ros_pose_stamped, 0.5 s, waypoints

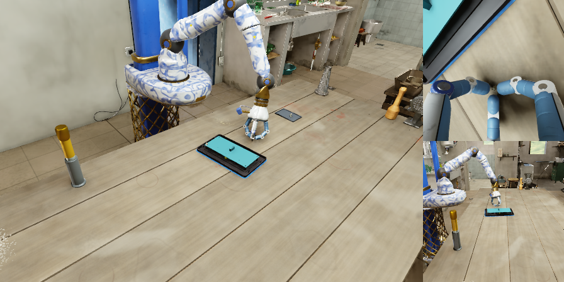R 536 83 7, 15 -30 -94, -44 83 -34, 14, tips 0 -15 133, 13 7 133, -13 7 133. Base. Camera 1141 -741 679, -60 56 -57, 67 75 4
pose: {position: {x: 0.5362, y: 0.0834, z: 0.0071}, orientation: {x: -0.235, y: 0.956, z: -0.168, w: 0.039}}
gripper: {position: 0.0136}
thumb: {thumb_x: 0.0000, thumb_y: -0.0149, thumb_z: 0.1325}
index: {index_x: 0.0128, index_y: 0.0074, index_z: 0.1325}
middle: {middle_x: -0.0129, middle_y: 0.0073, middle_z: 0.1328}
base: {forward: 0.0000, left: 0.0000, turn_left: 0.000}

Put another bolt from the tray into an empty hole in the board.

pose: {position: {x: 0.5354, y: 0.0827, z: 0.0030}, orientation: {x: -0.236, y: 0.956, z: -0.168, w: 0.039}}
gripper: {position: 0.0137}
thumb: {thumb_x: 0.0000, thumb_y: -0.0150, thumb_z: 0.1326}
index: {index_x: 0.0130, index_y: 0.0075, index_z: 0.1327}
middle: {middle_x: -0.0126, middle_y: 0.0075, middle_z: 0.1324}
